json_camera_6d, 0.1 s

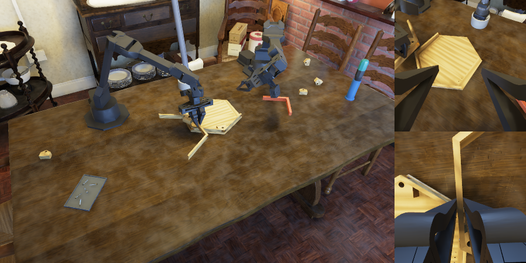R 3 -33 1244, 8 85 52, -88 30 -37, 7. L 202 -203 1258, -60 30 74, 55 -52 65, 66. Camera 1619, 0 -75 -66
{"right": {"position": [0.003, -0.033, 1.244], "rotation": [0.469, 0.426, -0.773, -0.880, 0.304, -0.366], "gripper": 0.007}, "left": {"position": [0.202, -0.203, 1.258], "rotation": [-0.580, -0.801, -0.147, 0.551, -0.519, 0.653], "gripper": 0.066}}

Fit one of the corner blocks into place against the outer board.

{"right": {"position": [0.025, -0.062, 1.271], "rotation": [0.602, 0.372, -0.706, -0.791, 0.395, -0.466], "gripper": 0.000}, "left": {"position": [0.222, -0.184, 1.254], "rotation": [-0.537, -0.790, -0.295, 0.459, -0.567, 0.684], "gripper": 0.066}}
